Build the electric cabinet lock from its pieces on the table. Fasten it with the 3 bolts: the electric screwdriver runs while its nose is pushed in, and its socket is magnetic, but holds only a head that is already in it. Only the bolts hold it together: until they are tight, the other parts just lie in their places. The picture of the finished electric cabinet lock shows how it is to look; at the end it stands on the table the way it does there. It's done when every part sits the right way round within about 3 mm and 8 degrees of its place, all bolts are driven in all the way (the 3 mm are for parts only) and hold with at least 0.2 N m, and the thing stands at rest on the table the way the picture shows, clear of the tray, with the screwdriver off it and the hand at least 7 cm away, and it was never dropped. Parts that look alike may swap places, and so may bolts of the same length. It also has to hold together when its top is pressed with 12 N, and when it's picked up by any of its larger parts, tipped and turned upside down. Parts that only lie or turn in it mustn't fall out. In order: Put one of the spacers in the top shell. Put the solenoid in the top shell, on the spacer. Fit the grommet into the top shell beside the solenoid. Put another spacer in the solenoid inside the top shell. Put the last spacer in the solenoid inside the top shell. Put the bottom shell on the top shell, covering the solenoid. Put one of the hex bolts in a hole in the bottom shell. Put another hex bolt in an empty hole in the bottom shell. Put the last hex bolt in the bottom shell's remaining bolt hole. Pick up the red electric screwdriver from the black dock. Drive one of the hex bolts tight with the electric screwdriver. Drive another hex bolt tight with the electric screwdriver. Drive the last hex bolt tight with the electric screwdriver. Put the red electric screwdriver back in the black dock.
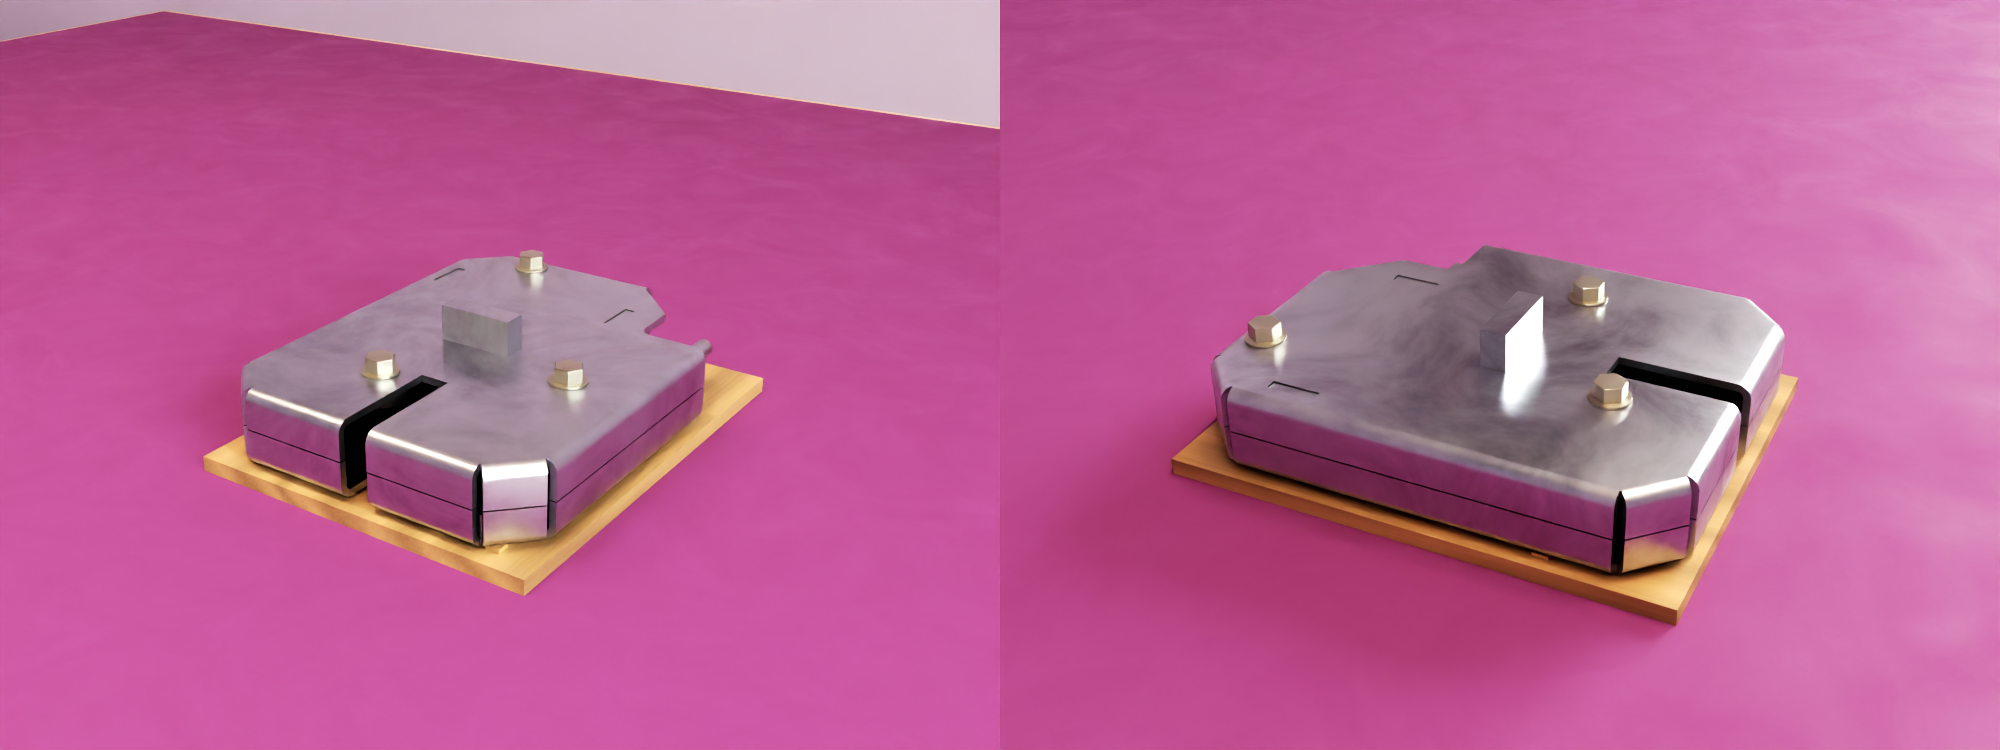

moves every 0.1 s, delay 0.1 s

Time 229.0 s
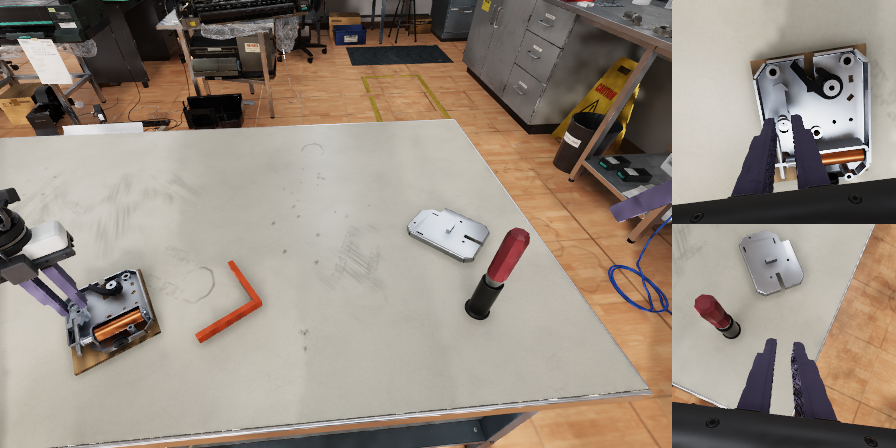C545 R602580338489590541593494537018e633544243 L377636334500600500583500556017e368545263

hold
hold
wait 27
L499501500
L499503500
L500504500
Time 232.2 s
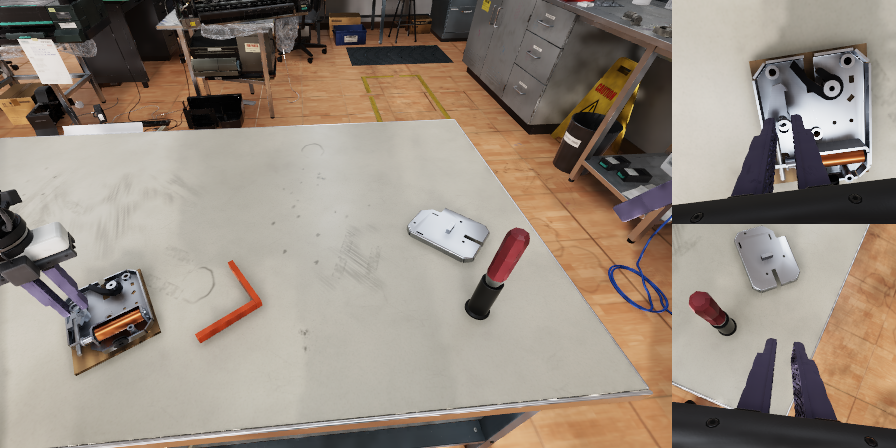C545 R603580338491591541593493537018e633544244 L377637334500600500583500556017e368545263

L500504499
L500503499
L500503500
L499502500
L499501500
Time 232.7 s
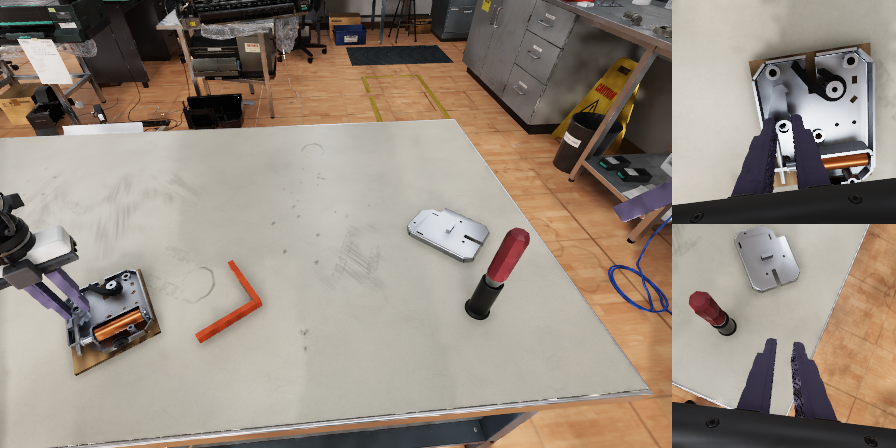C545 R603580338491591541593493537018e633544244 L377639334501600500583500556017e368546264

hold
L500501499
L501501499
L502501499
L502501500499500500500
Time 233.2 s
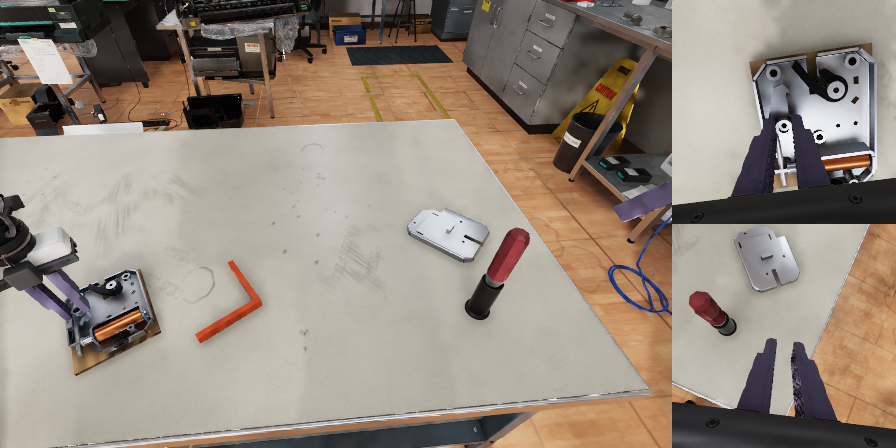C545 R603580338491591541593493537018e633544244 L377639334500600500583500556017e368546264

L502502501
L501502501
L501502501
L501502500
hold
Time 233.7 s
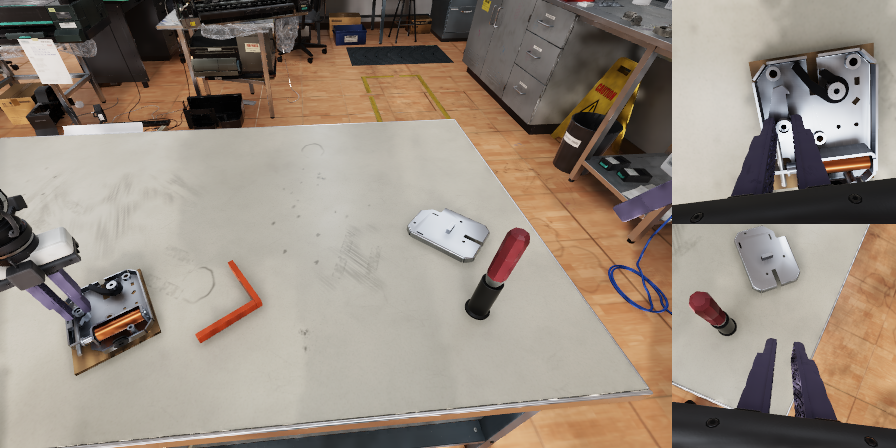C545 R603580338491591541593493537018e633544244 L377640334500600499583500556017e369546265

L501502500
L501503500
L501504500
L501503500
L501502500
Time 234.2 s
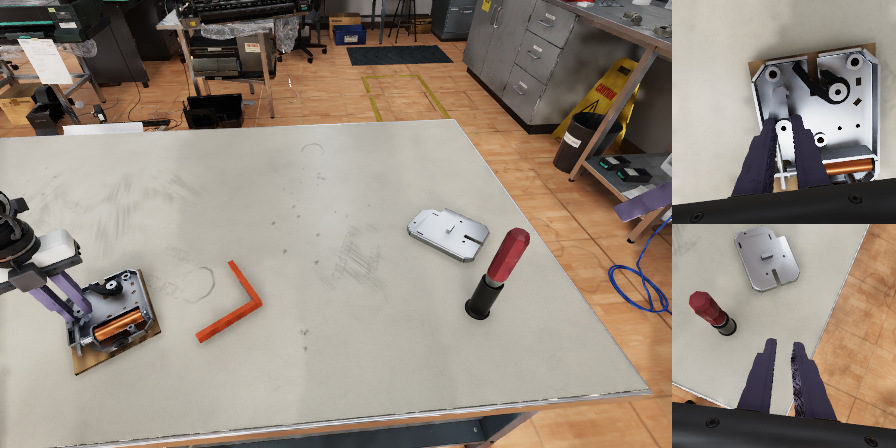C545 R603580338491591541593493537018e633544244 L377641334500600499583500556017e369546265

hold
L501503500
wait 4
L501501500
L501501500500500500514
L501500500500500500509
hold
hold
hold
